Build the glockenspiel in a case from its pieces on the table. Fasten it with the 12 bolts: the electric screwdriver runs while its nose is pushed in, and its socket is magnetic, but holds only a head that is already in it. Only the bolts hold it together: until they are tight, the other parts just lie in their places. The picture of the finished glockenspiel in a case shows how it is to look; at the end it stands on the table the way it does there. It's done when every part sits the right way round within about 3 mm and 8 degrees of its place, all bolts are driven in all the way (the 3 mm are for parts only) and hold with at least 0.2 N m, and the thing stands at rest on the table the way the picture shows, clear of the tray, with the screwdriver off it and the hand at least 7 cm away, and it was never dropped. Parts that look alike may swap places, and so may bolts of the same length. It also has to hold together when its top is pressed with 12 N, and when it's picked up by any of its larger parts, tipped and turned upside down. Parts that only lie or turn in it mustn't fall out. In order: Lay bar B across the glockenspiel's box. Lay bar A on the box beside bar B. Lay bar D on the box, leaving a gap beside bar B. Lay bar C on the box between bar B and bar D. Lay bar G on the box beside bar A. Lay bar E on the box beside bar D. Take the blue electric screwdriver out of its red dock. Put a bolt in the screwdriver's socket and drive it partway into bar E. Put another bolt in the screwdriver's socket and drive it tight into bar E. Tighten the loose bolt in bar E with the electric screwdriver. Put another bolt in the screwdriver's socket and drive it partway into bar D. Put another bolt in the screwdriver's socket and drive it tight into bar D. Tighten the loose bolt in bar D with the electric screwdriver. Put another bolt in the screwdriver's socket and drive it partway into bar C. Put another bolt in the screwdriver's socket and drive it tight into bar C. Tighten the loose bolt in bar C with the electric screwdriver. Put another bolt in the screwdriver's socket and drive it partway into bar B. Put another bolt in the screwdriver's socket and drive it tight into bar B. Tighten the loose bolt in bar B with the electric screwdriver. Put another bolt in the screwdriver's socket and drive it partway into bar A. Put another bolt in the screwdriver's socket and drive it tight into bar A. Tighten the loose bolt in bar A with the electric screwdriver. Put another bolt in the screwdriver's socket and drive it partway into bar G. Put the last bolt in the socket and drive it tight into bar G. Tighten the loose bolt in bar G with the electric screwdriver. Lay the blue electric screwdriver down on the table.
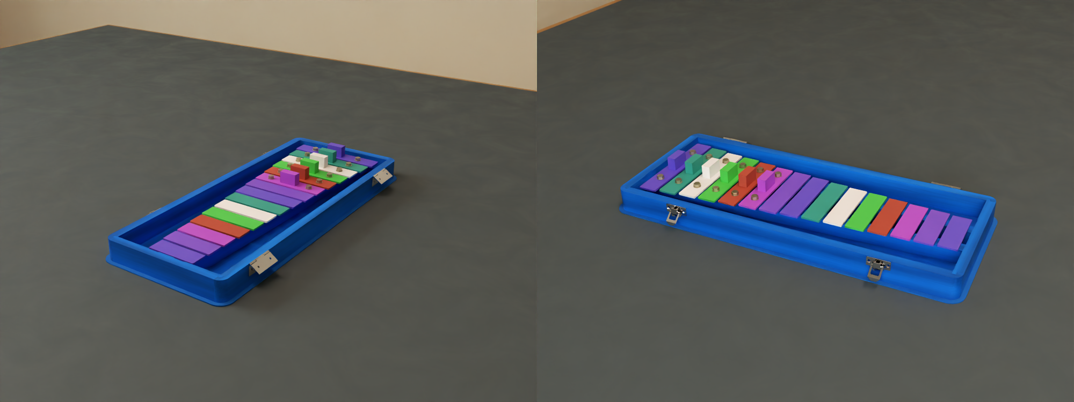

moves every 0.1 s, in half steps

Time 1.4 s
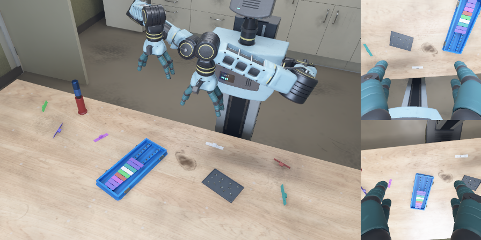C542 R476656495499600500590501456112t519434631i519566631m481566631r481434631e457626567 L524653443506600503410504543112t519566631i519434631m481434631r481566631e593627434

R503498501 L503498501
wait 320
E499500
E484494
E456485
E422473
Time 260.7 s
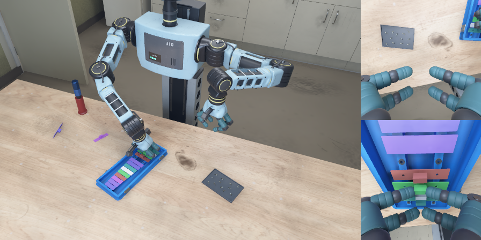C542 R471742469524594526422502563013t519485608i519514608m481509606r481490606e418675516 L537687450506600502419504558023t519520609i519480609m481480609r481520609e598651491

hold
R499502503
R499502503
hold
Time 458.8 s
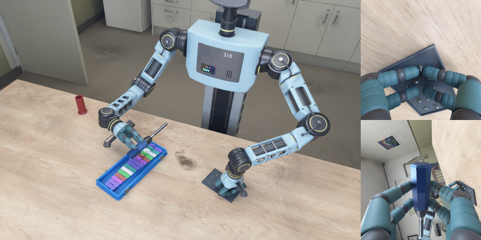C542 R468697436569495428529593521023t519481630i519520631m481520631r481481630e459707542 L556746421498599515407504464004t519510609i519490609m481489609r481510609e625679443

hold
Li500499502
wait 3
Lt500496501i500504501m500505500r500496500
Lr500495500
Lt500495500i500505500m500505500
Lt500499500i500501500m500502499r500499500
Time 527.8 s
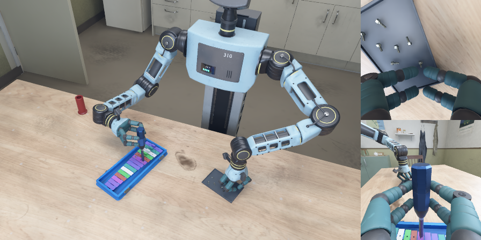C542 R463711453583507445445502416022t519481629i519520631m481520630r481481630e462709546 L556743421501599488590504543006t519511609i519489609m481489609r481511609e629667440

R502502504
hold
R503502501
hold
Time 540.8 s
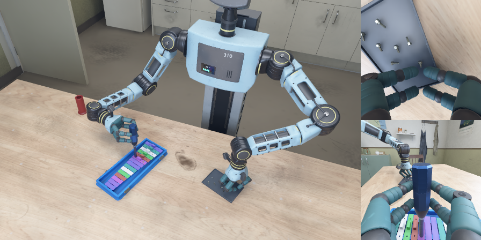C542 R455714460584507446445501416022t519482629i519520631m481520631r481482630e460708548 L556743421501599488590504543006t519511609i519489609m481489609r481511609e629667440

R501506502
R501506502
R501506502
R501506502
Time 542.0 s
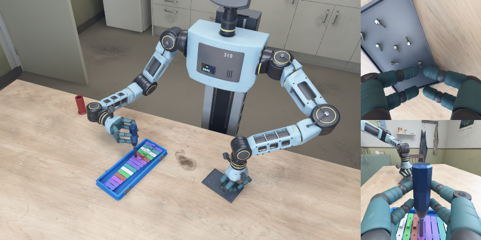C542 R455715460584507446445500416022t519482629i519520631m481520631r481482630e460708548 L557743421501599488590504543006t519511609i519489609m481489609r481511609e629667440

R501508502
hold
R501508502
hold
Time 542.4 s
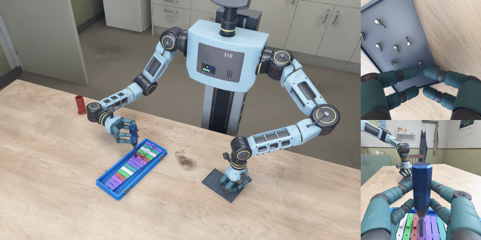C542 R455715460584507446445500416022t519482629i519520631m481520631r481482630e460708548 L557743421501599488590504543006t519511609i519489609m481489609r481511609e629667440

hold
hold
hold
hold
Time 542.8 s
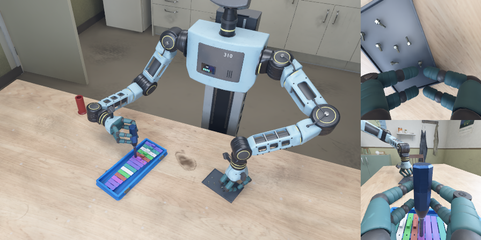C542 R455715460584506446446501416022t519483628i519521631m481522631r481483629e460708547 L557743421501599488590504543006t519511609i519489609m481489609r481511609e629667440

hold
hold
hold
hold
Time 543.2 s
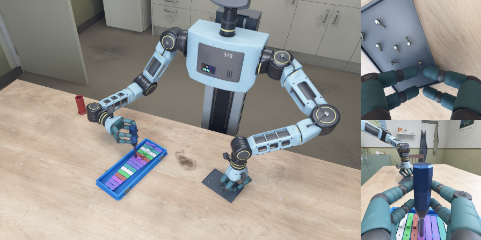C542 R455715460584506446445501416022t519483628i519521631m481521631r481483629e460708548 L557743421501599488590504543006t519511609i519489609m481489609r481511609e629667440

hold
hold
hold
hold
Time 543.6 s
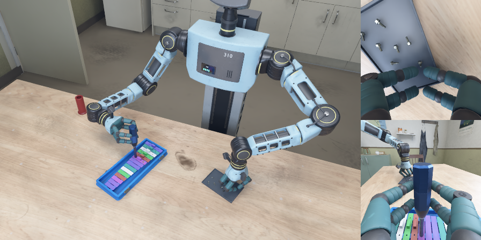C542 R455715460584506446445501416022t519483628i519521631m481521631r481483629e460708548 L557743421501599488590504543006t519511609i519489609m481489609r481511609e629667440

Re506502493
hold
hold
hold
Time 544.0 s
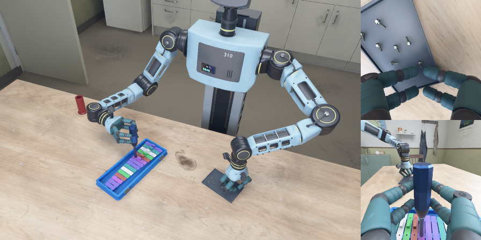C542 R455715460584506446445501416022t519483628i519521631m481521631r481483629e461709547 L557743421501599488590504544006t519511609i519489609m481489609r481511609e629667440

hold
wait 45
R501502502 L498504501500502500500
R501494502 L498512501500508500500
R501482502 L498518501500510500500
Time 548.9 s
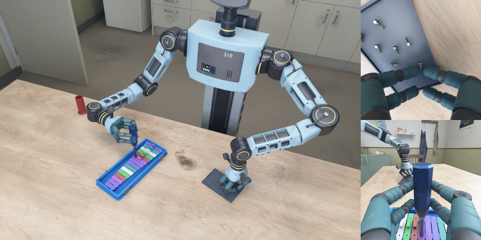C542 R455714460584507446445501416022t519483628i519521631m481521631r481483629e461709547 L556744421501599488591504541006t519511609i519489609m481489609r481511609e629667440

R501470502 L498518501
R501458502 L498514501
R501446502t500522490i500460476
R503454503
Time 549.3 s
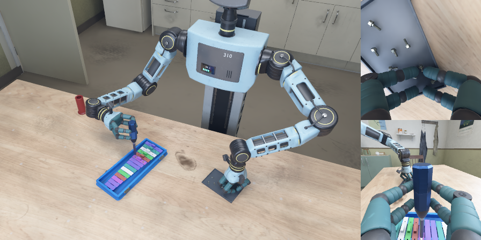C542 R455708460584507446445501416022t519483629i519521631m481521631r481483629e460708548 L556746421501599488592504539006t519511609i519489609m481489609r481511609e628668440

hold
R501486502
R501494502500500500500
hold
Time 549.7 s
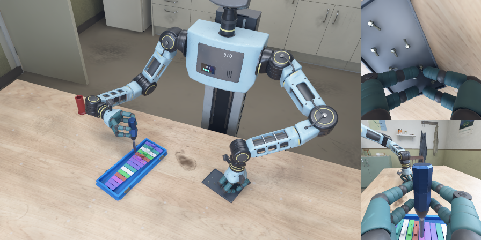C542 R455705460584507446445501416022t519483629i519521631m481521631r481483629e460708548 L556746421501599488592504539005t519511609i519489608m481489609r481511609e628668440

Li500499501
hold
hold
Lt500501501
hold
Li500499502
hold
hold
Lt500501502
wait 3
Li500498502
hold
Lt500495500i500505500m500505500r500495500
hold
Lt500495500i500505500m500505500r500495500
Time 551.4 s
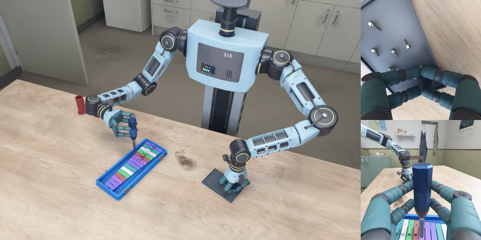C542 R455705460584507446445501416022t519483629i519521631m481521631r481483629e460708548 L556746421501599488592504539000t518507609i519493609m481493609r481507609e628668440

Lt500499500i500501500m500501499r500498499
Lt500498499i500504498m500504497r500495497
hold
Lt500498499
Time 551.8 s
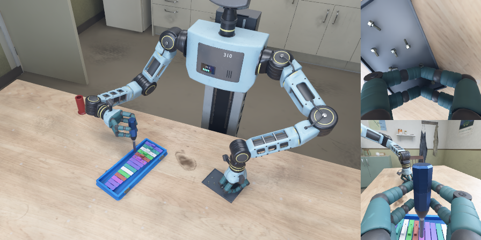C542 R455705460584507446445501416022t519483629i519521631m481521631r481483629e460708548 L556746421501599488592504539000t518505608i519495608m481494609r481506609e628668440

Lm500504497
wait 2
Lt500498499i500503498m500505497r500496497
Li500504497r500495496
Lt500497498i500505497m500506496r500494496
L503500503m500507496
L503498503i500506496m500507495r500493495
L503496501t500496497i500507495
L501492502m500508494r500492494
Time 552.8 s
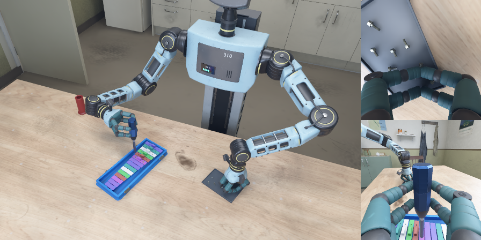C542 R455705460584507446445501416022t519483629i519521631m481521631r481483629e460708548 L556746421501599488592504539000t518505608i519495608m481495608r481506609e628668440

L501490502t500495497
L501486502
R501498502 L501484502
L501482502
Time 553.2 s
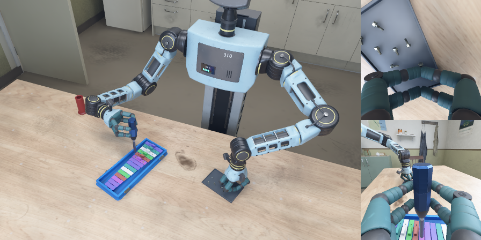C542 R455705460584507446445501416022t519483629i519521631m481521631r481483629e460708548 L556744421501599488592504539000t519505608i519495608m481495608r481506609e629667440

L503484501
L503488501
hold
hold
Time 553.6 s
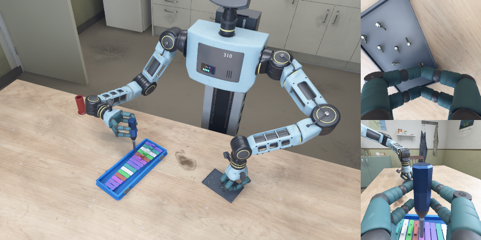C542 R455705460584507446445501416022t519483629i519521631m481521631r481483629e460708548 L556742421501599488592504539000t519505608i519495608m481495608r481506609e629667440

hold
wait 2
Le502522508
hold
hold
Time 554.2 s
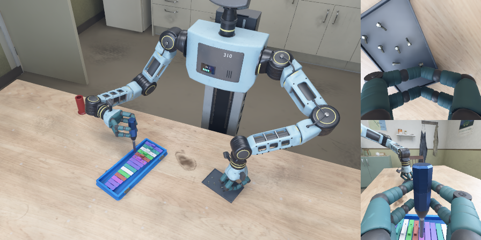C542 R455706460584507446445501416022t519483629i519521631m481521631r481483629e460708548 L556742421501599488592504539000t519505608i519495608m481495608r481506609e629669441

hold
hold
hold
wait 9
R506498495503500497500 L499490503
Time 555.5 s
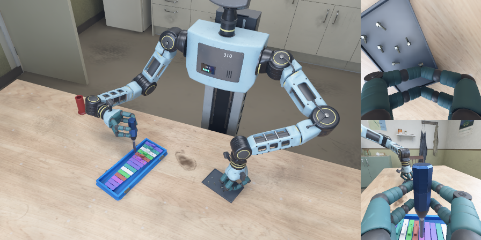C542 R455706460584507446445501416022t519483629i519521631m481521631r481483629e460708548 L556742421501599488592504539000t519505608i519495608m481495608r481506609e630669441

R519500478509500491500 L496472502503496501500
R535502457516502482500 L487464506506478504500
R553506434525502473500 L472470511513450509500
R566508419530504464500 L456486518520426515500
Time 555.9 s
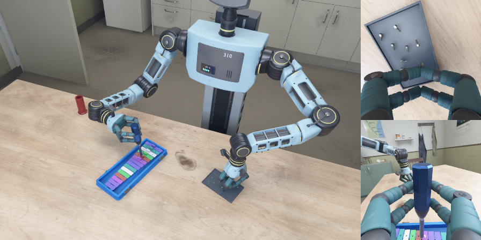C542 R461706452584503446446516417022t519483629i519521631m481521631r481483629e461709544 L553737421499600492584505554000t519505608i519495608m481495608r481506609e629668441

R575506408534504460500 L446496522523410520500
R578508407538504458500 L442502527522404525500
R580506406538504458500 L440504528520402528500
R580506406538504458500 L441506529515400533500
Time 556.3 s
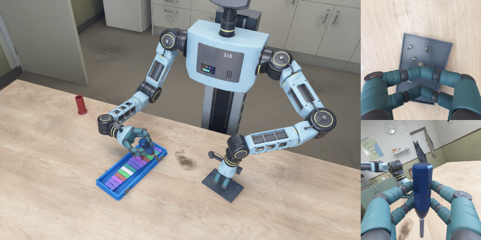C542 R474707437583495444452545424022t519483629i519521631m481521631r481483629e466710535 L545738424488599501543504590000t519504608i519495608m481495608r481506609e627672441

R579508404538506458500 L441504529511400534500
R580508401540506457500 L442504531505400535500
R580510401540506457500 L441504534499400536500
R580516415535504462500 L442506536494402536500
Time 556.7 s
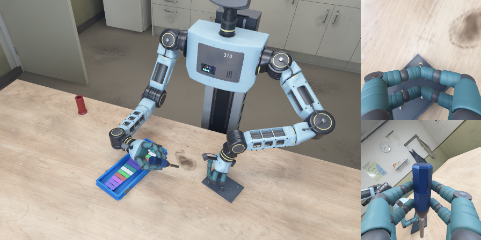C542 R488708421580488441465570438022t519483629i519521631m481521631r481483629e473709524 L538739429471595491486505599000t519504608i519495608m481495608r481506609e629677444

R574528442528504470500 L440504537490404535500
R564540473519504480500 L443502533488412532500
R547544498 L451500527488428526500
R531538510 L465498520489448518500
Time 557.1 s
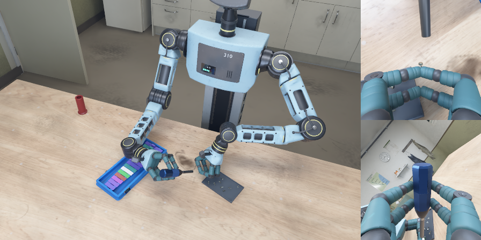C542 R498714416577486438472580447022t519483629i519521631m481521631r481483629e480709520 L531740435466589471441504581000t519504608i519495608m481495608r481506609e626686448

R517522512 L479498512492470510500
R508510507 Li500508494r500491494
Lm500509494
hold
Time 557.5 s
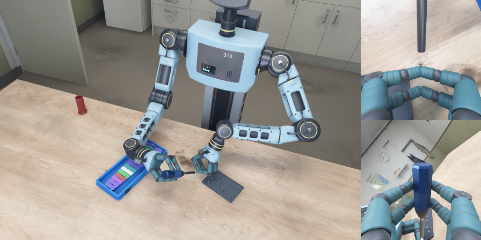C542 R499716417577486438472580447022t519483629i519521631m481521631r481483629e481710521 L529740436466587466434504575000t519504608i519495608m481495609r481505609e623690450

hold
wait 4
R501498502501500497500
hold
hold
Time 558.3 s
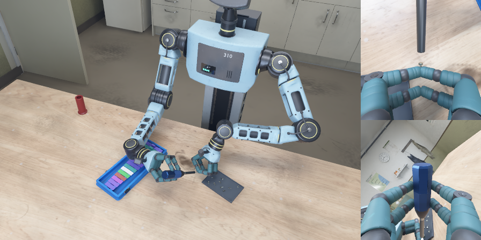C542 R499716417577485438473581447022t519483629i519521631m481521631r481483629e481710521 L529740436466587466434504575000t519504608i519495608m481495609r481505609e623690450

hold
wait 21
L500496500
L497494499498504501500
L496492495498506501500
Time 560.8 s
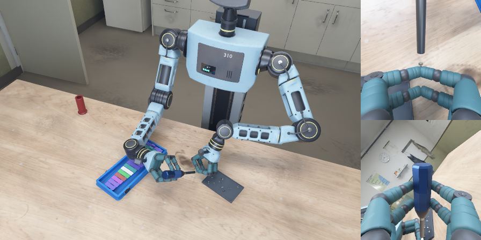C542 R499716417577485438473581447022t519483629i519521631m481521631r481483629e481710521 L529740435465587466435504576000t519504608i519495608m481495609r481505609e623690450

L493490494496508502500
L492490493
L492488493498506501500
L494488496
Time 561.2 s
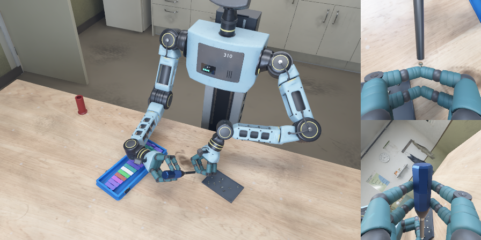C542 R499716417577485438473581448022t519483629i519521631m481521631r481483629e481710521 L527738434464587466438505578000t519504608i519495608m481495609r481505609e623689449

hold
L498496501
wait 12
L498498501
hold
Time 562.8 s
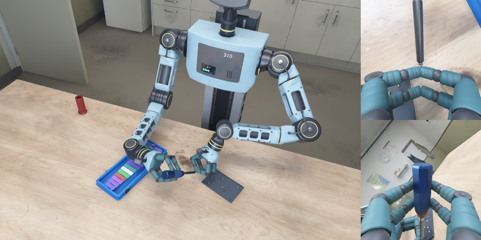C542 R499716417577485438473581447022t519483629i519521631m481521631r481483629e481710521 L527737433463587466438505579000t519504608i519495608m481495609r481505609e622688448

L497498499
hold
L498496501
hold
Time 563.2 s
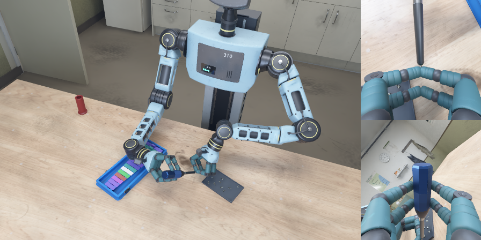C542 R499716417577485438473581448022t519483629i519521631m481521631r481483629e481710521 L527737433463587466438505579000t519504608i519495608m481495609r481505609e622688448

L498496501
hold
hold
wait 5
Le501508506
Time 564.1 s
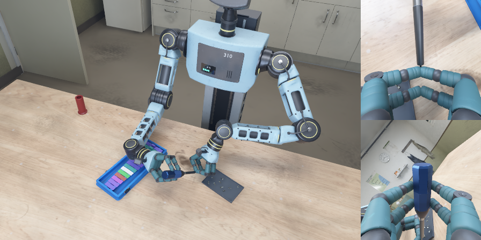C542 R499716417577485438473581448022t519483629i519521631m481521631r481483629e481710521 L526737433463587466438505579000t519504608i519495608m481495609r481505609e622688448

hold
hold
R501496502498500501500
hold
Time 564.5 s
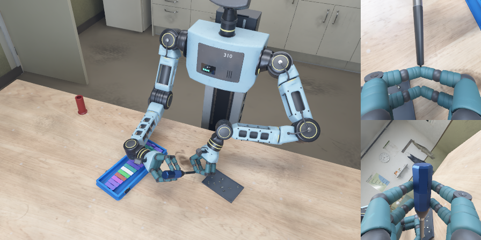C542 R499716417577485438473580447022t519483629i519521631m481521631r481483629e481710521 L526737433463587466438504578000t519504608i519495608m481495609r481505609e622689449

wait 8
L501498502
L500498500
hold
Lt500496497i500506496m500507495r500493495
Lt500499499i500502498m500502498r500498498
Lt500501500i500499500m500499500r500501500
